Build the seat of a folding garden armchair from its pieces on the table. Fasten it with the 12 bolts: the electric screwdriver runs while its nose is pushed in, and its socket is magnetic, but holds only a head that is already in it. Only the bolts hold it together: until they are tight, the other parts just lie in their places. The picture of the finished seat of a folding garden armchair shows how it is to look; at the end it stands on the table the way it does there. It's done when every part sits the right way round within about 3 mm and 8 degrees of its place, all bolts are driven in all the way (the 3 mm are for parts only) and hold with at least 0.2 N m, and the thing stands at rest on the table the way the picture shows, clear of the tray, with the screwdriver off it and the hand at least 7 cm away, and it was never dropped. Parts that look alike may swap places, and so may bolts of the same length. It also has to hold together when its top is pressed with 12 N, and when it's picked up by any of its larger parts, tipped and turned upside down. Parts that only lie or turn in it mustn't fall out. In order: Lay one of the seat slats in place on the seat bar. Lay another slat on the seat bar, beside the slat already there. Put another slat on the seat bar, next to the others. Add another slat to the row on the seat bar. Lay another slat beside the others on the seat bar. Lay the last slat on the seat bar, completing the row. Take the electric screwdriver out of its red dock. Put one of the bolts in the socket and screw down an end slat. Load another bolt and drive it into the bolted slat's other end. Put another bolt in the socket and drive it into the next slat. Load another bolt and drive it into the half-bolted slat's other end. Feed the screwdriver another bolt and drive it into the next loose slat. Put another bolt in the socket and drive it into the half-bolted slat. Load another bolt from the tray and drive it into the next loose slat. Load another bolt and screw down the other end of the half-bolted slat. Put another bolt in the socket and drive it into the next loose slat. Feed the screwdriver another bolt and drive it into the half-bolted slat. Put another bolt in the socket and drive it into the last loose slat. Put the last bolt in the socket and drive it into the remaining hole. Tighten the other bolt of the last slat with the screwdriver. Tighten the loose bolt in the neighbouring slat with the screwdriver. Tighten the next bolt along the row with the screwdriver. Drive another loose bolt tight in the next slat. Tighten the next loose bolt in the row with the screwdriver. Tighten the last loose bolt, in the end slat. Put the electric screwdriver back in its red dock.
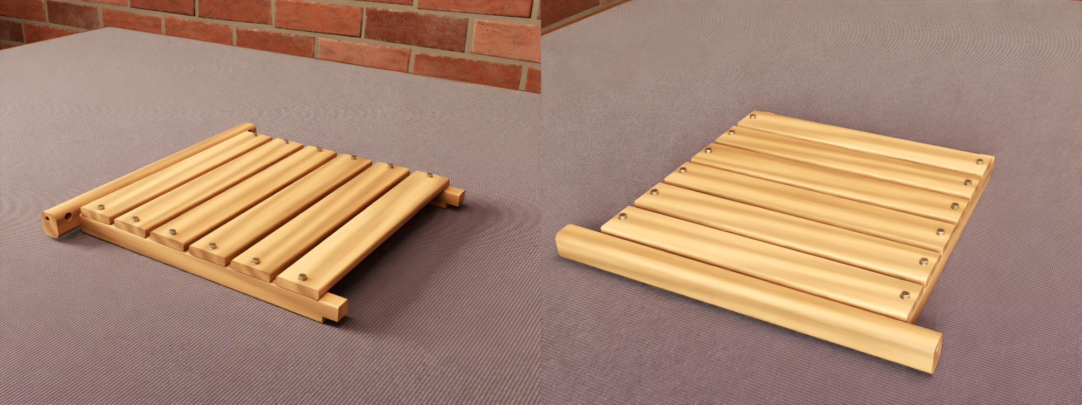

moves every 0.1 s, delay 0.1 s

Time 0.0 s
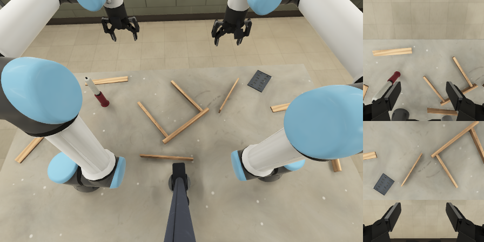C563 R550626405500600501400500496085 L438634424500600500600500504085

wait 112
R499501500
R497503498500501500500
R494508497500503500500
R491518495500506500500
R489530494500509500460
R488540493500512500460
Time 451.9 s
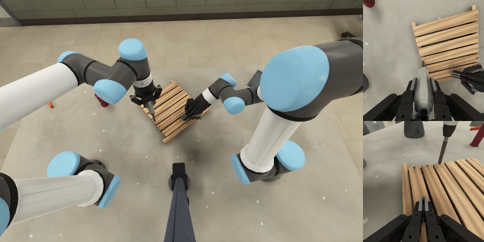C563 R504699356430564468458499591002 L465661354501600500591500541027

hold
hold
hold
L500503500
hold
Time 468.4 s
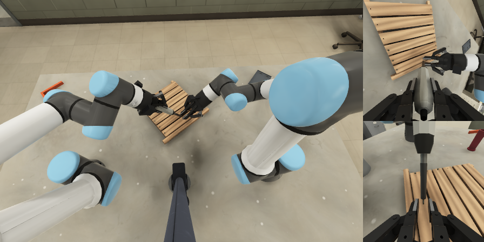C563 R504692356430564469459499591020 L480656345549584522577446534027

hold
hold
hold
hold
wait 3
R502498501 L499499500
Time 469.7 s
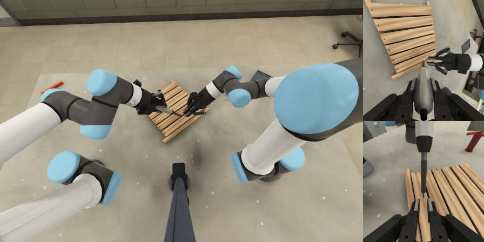C563 R508688358430564469459499591015 L479654345549585522577447535027

R532478518508495500500 L519485535494499509500
R537482522512491500500 L528487547492499513500
R541487525516487499500 L535491554491500515500
R543491526519485498500 L538495556492500515500
R543494527520484497500 L539501556493500516500
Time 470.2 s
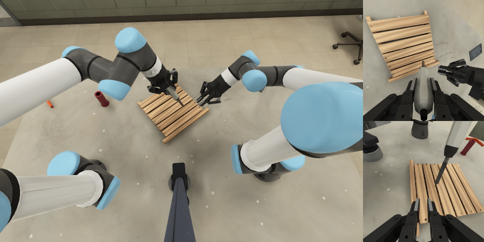C563 R527678368433570474449483584015 L491647365530595511586468541027

R543496527520484497495 L538505553495501515500
R544498526520483497500 L533510544496501513500
R545500526519482496500 L526512534497501509500
R545501526518481494500 L516510520499501505500
R545502527517481494500 L507506509501500502500
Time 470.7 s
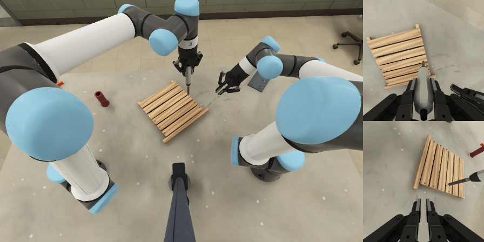C563 R551676381444581483426460553010 L510651390503600500591497541027

R545503528517481493500 L503502503501500500500
R544504527516481493500 L501502501
R544505527515480492500
R544506527514479491500 L499500500
R545507527513478491500 L500500500
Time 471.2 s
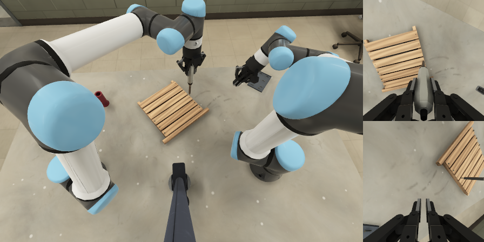C563 R575677395459591492409460511010 L512654393501600500591499541027

R546508527512478490500 L500501500
R545510528510478489500 L500501500500500501500
R544511528509478489500 L500501500
R544512527508477489500 L500501500
R543513526506477489500 L500501501
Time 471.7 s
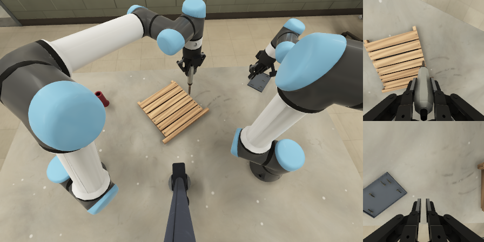C563 R600682409477597498409478466010 L512654393501600500591499541027

R543517526505478488500 L500501501
R541520525504479489500 L500501500
R535523521502482491500
R528524518501487493500 L500500500
R519523512501493495500
